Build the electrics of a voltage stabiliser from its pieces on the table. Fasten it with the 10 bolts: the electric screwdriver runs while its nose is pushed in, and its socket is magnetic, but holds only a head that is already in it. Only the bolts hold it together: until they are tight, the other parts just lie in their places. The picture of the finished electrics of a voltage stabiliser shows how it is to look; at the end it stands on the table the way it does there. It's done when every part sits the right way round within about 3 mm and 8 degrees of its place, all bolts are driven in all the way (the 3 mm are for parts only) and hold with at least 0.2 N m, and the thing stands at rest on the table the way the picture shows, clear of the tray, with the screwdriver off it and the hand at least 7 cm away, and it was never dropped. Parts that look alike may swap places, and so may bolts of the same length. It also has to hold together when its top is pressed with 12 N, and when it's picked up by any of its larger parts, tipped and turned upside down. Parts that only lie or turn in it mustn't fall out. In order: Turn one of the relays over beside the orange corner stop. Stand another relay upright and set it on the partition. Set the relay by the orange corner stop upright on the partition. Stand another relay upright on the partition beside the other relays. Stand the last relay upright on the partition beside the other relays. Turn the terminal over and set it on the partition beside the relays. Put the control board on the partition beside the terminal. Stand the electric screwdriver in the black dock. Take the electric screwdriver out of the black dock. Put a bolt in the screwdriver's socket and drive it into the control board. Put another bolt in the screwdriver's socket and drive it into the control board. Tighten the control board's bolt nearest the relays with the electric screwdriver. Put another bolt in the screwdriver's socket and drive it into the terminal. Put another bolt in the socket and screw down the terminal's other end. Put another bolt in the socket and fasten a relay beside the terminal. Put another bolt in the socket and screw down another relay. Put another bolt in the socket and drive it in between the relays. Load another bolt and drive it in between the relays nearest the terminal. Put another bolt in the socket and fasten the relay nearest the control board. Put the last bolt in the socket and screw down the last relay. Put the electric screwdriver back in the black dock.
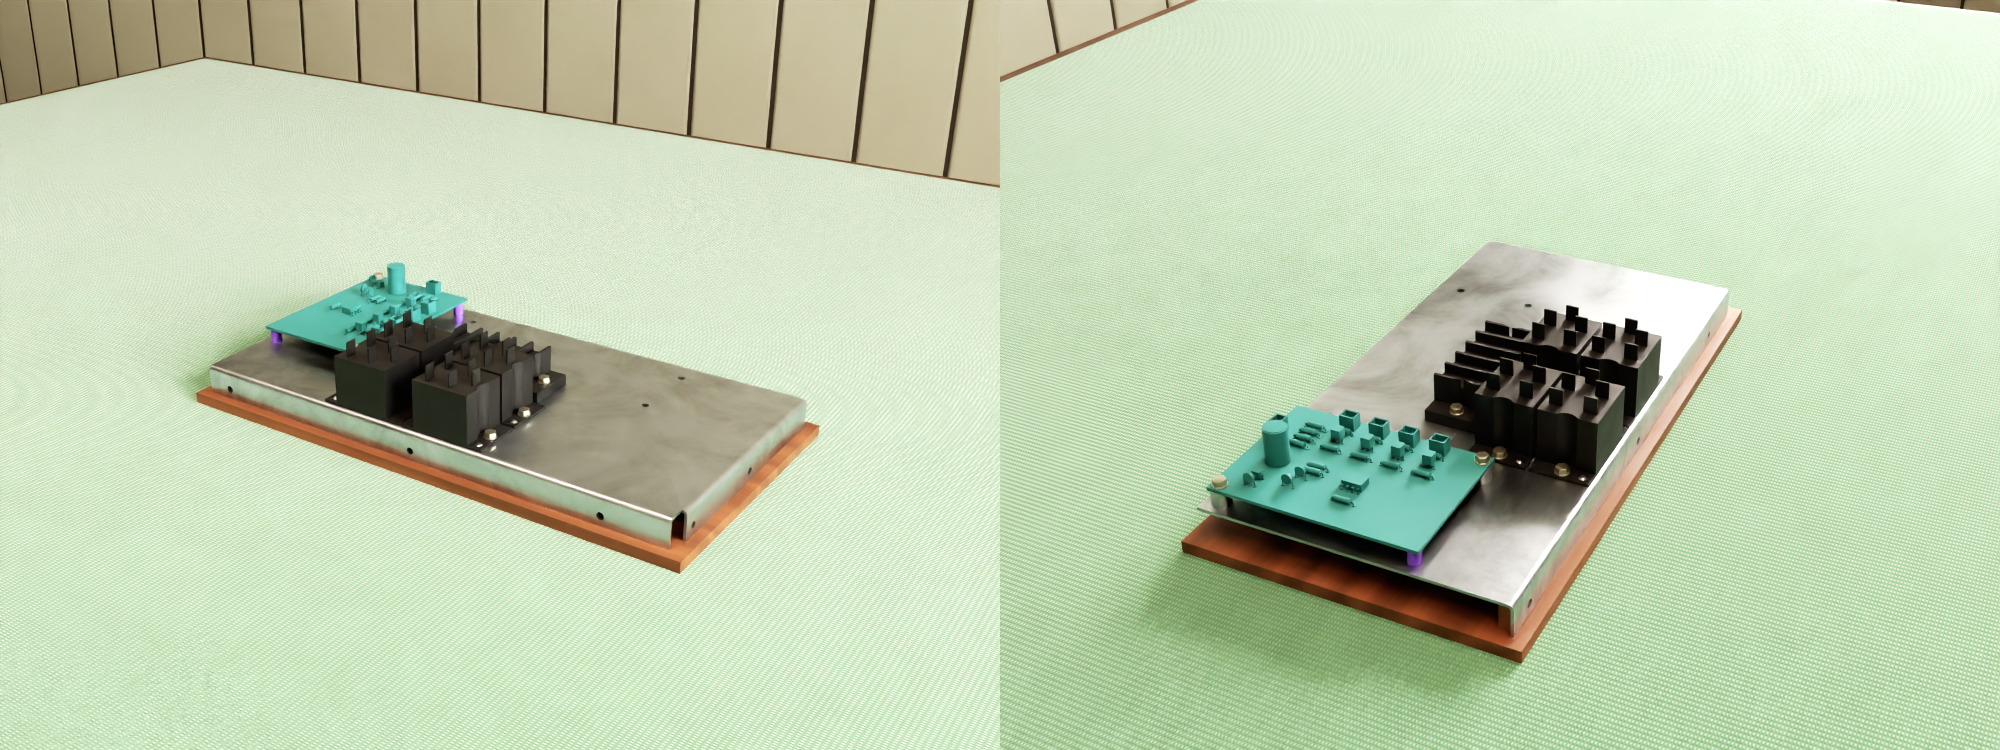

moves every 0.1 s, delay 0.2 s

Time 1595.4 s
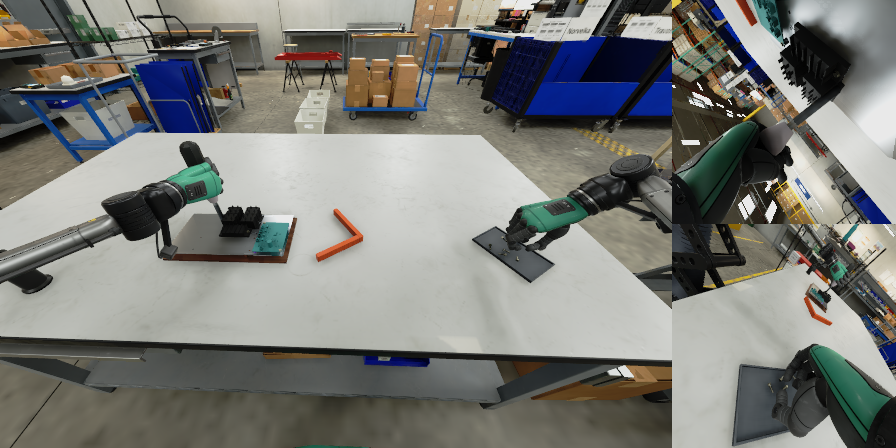C543 R612602337493600499400493501005t518532607i518561608m507544574r490540566l479539559e614556263 L421573375452513587412485454000t516438616i522453618m504469616r490463573l477464571e380548251 E502529

L500505499
hold
Le508537492
hold
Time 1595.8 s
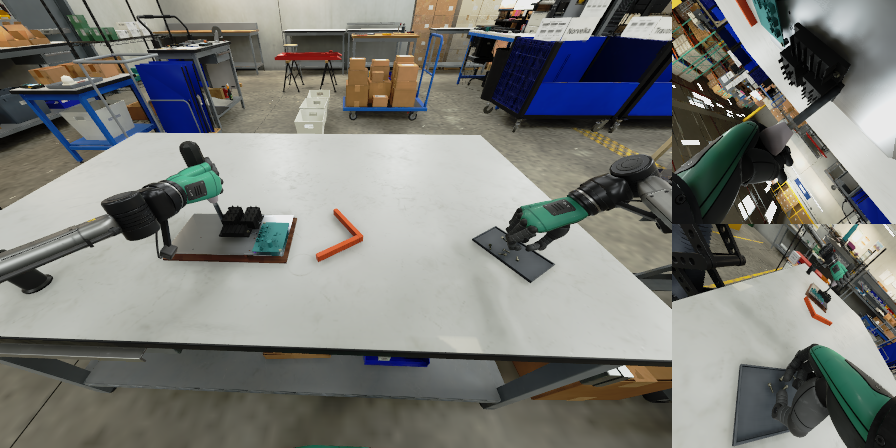C543 R612602337493600499400493501005t518532607i518561608m507544574r490540566l479539559e614556263 L421573375453514587412485455000t516437616i522453618m504469616r490463573l477464570e380548251 E502529

hold
hold
hold
hold
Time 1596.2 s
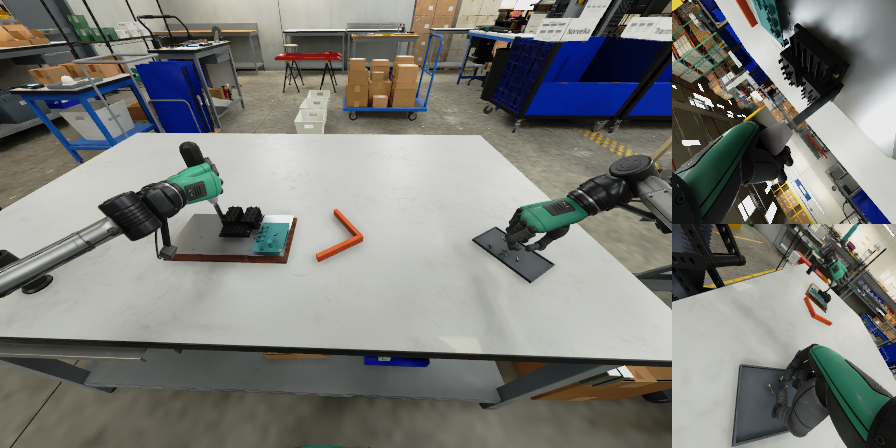C543 R612602337493600499400493501005t518532607i518561608m507544574r490540566l479539559e614556263 L421573375453514587412485455000t516438616i522453618m504469616r490463573l477464571e382557249 E502529

hold
Lm500500501
hold
hold
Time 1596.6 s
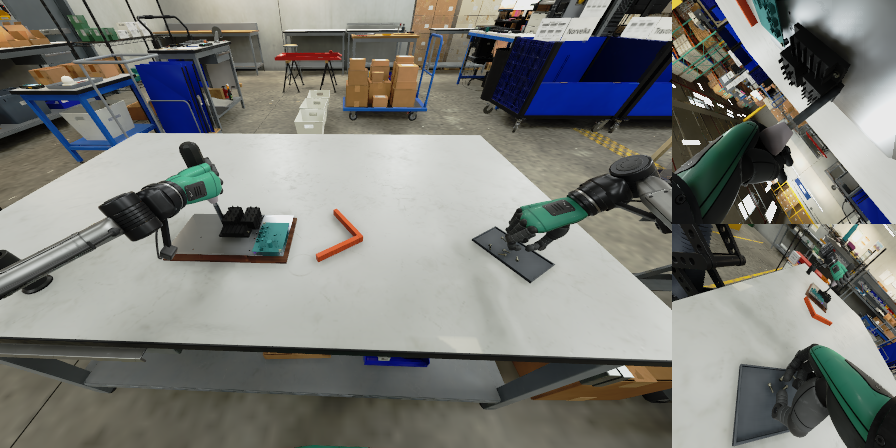C543 R612602337493600499400493501005t518532607i518561608m507544574r490540566l479539559e614556263 L421573375453513587412485455000t516438616i522453618m504469616r490463573l477464571e382557249 E502529

Lm500501499
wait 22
Lm499501499
hold
hold
Lm500500501
Lm500499501
hold
Lt508490494m500501499
hold
hold
hold
hold
hold
hold
hold
hold
hold
hold
hold
hold
hold
hold
Lm500501499
hold
hold
hold
hold
hold
hold
hold
hold
hold
hold
hold
hold
hold
hold
hold
Lt509489494
hold
hold
Lt509489493
R500505499 L501502500
R500510497 L500499500
R500512496 L500496499
R500511497 L501492499
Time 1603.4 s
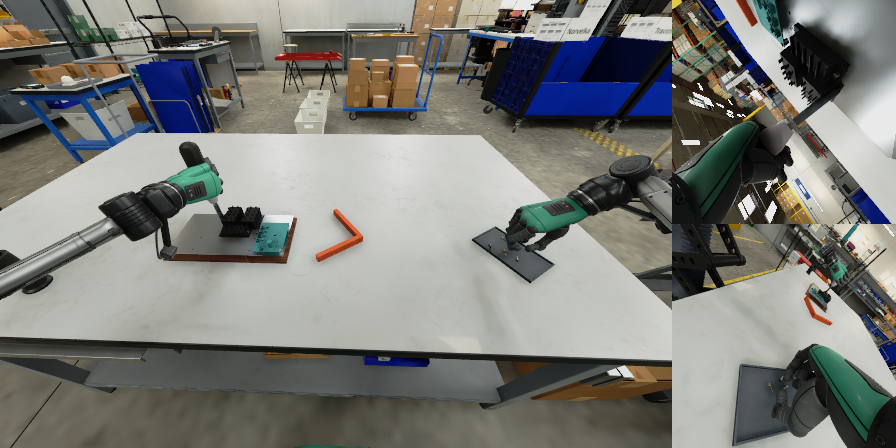C543 R612602337493600499400493501005t518532607i518561608m507544574r490540566l479539559e614556263 L421573375453514587412485455000t516438616i522453618m504469616r490463573l477464571e382557249 E502529

R499510498 L501484500
R499507499 L502473500
R500503499 L501468499
L500468499
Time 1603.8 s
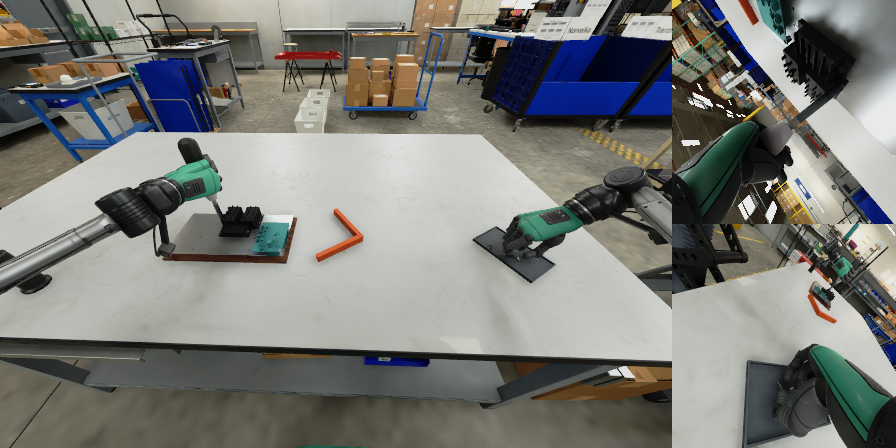C543 R612607335493600499400493501005t518532607i518561608m507544574r490540566l479539559e614558261 L422569374452513587412484454000t516437616i522453618m504469616r490463573l477464571e382555249 E502529

L500467499499499499500
L501464499499498498500
L506459498499498497500
L513456496499497496500
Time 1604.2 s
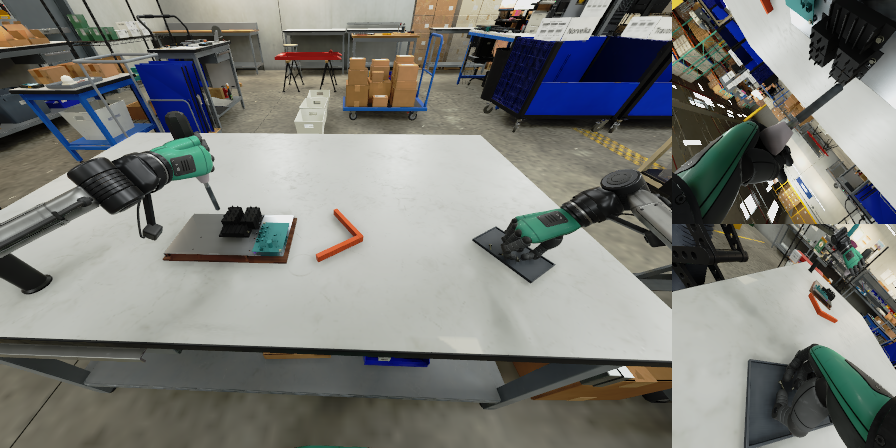C543 R611608335493600499400493501005t518532607i518561608m507544574r490540566l479539559e614558262 L422558375452513587412484454000t516437616i522453618m504469616r490463573l477464571e381550250 E502529

L528464493499496495500
L543477490499496495500
L551489488499496495500
L551494487499495495500
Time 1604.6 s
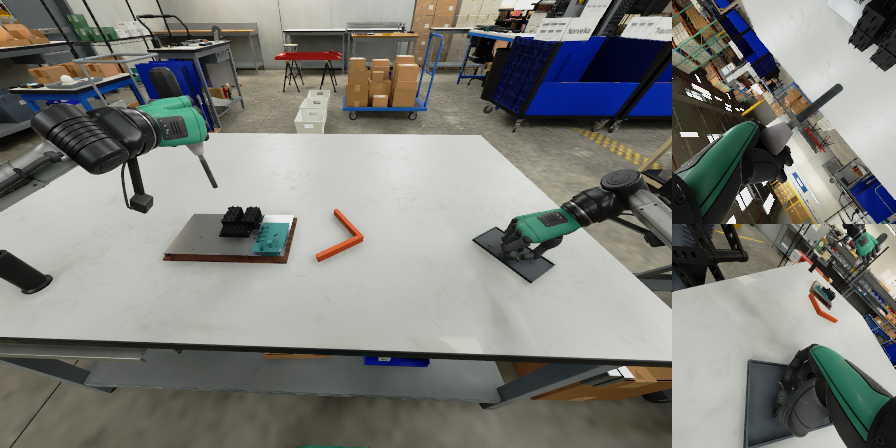C543 R612608335493600499400493501005t518532607i518561608m507544574r490540566l479539559e614558262 L427540373449516585414488450000t516437616i522453618m504469616r490463573l477464571e383549256 E502529

L551497486500495494500e527513531
L551498485500495494500
L551498486500494494500
L552500487500494494500
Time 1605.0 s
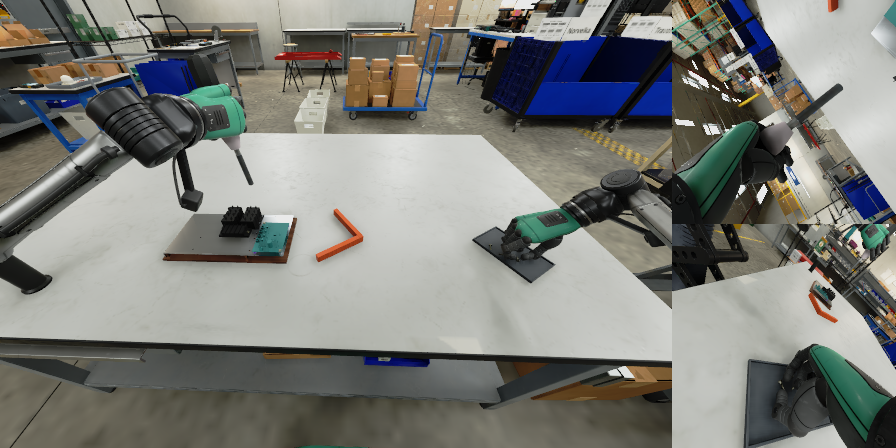C543 R611608335493600499400493501005t518532607i518561608m507544574r490540566l479539559e614558262 L448538368445520581417494445000t516437616i522453618m504469616r490463573l477464571e393555268 E502529

L553499487500495494500
L553499487500495494500m500500501
L552498486501495495500
L551499486501495495500m499500500
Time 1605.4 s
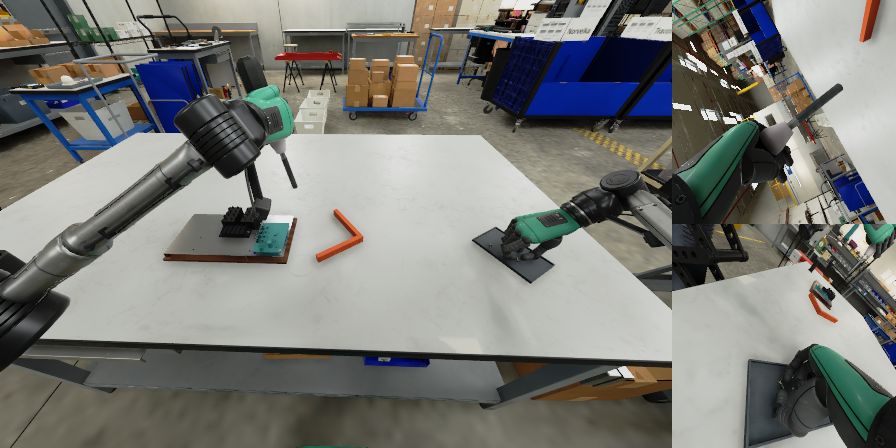C543 R611608335493600499400493501005t518532607i518561608m507544574r490540566l479539559e614558262 L470538362441525577421501439000t516437616i522453618m504469616r490463573l477464571e409560281 E502529

L551499486501495495500m500501499e547498519
L552499486501496495500
L550498486502496495500m500499500
L547497487502497496500m500501499
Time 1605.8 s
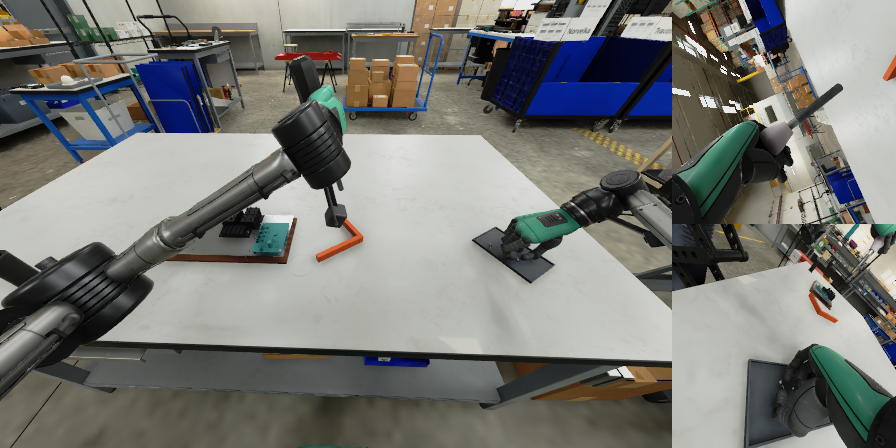C543 R611608335493600499400493501005t518532607i518561608m507544574r490540566l479539559e614558262 L491538356437527573426508433000t516438616i522453618m504468616r490463573l477464571e429561290 E502529

L542498489501497497500
L536498490500498497500m500500501
L529499492500499497500m499500500
L523499493501499498500
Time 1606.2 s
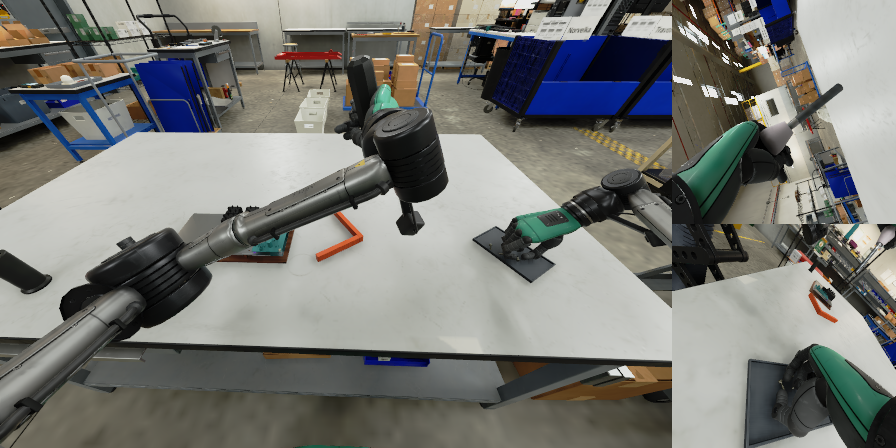C543 R611608335493600499400493501005t518532607i518561608m507544574r490540566l479539559e614558261 L511537351435529570430513430000t516437616i522453618m504469616r490463573l477464571e449559294 E502529

L513499495
L505499498500500499500m500499501
hold
hold
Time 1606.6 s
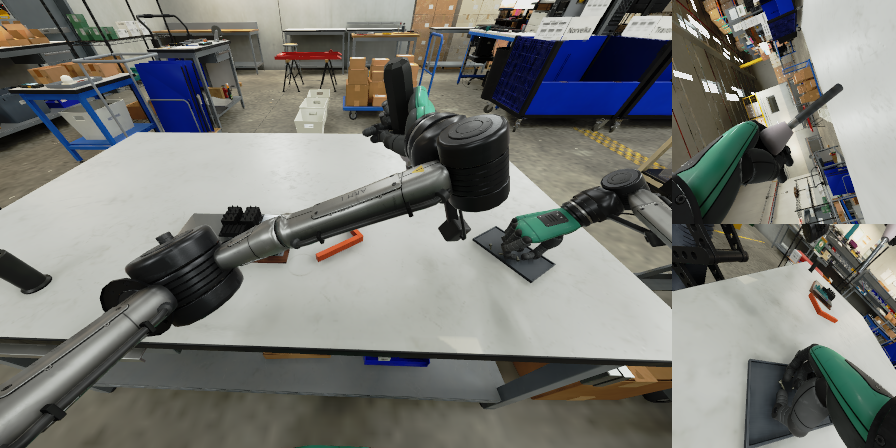C543 R611608335493600499400493501005t518532607i518561608m507544574r490540566l479539559e614558261 L520537348434529569432516428000t516437616i522453618m504468616r490463573l477464571e459558293 E502529

hold
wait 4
R499501499
hold
Rt499500500
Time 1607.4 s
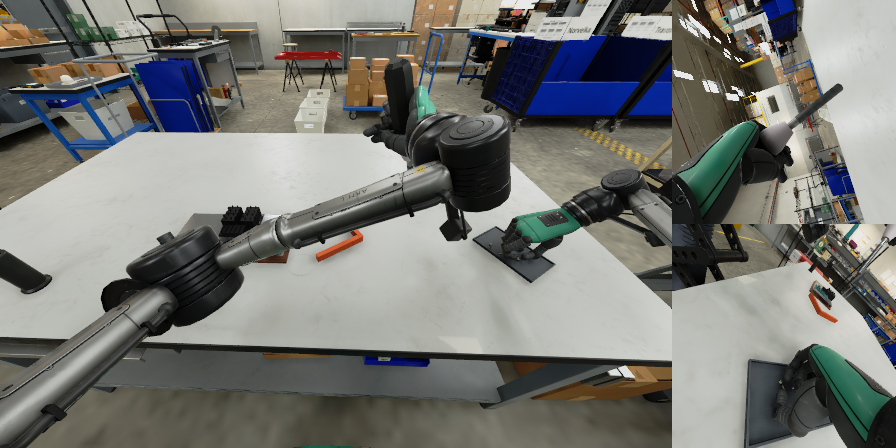C543 R611608335493600499400493501005t518532607i518561608m507544574r490540566l479539559e614558261 L521537348434529569432516428000t516437616i522453618m504468616r490463573l477464571e459558293 E502529

Rt500505500i501495500 Lt508490494
hold
Rt500504500i500495500
Ri500495500
Ri500495500
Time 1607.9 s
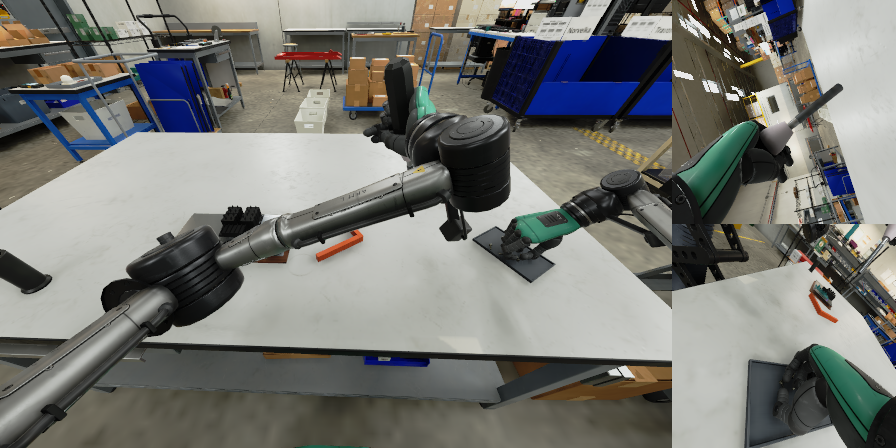C543 R611608335493600499400493501000t518536606i519558608m507544574r490540566l479539559e614559261 L521538348434529569432516428000t516438616i522453618m504468616r490463573l477464571e459558293 E502529

Rt500501500i501496500
Rt500502500
R500501500t500504500
Rt500500499i500499499
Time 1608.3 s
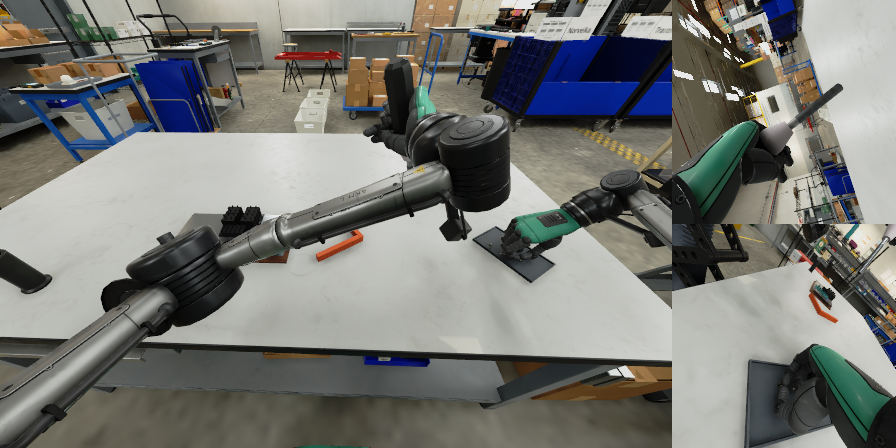C543 R611608335493600499400493501000t518538606i519552608m507544574r490540566l479539559e614559261 L521537348434529569432516428000t516438616i522453618m504468616r490463573l477464571e459558293 E502529

Rt500501499i500497499m500500497r500500498l500501498
Rr500500497l501500497
Ri500497499m500500497r500500497l501500497
Rm500500497r500500497l500500498
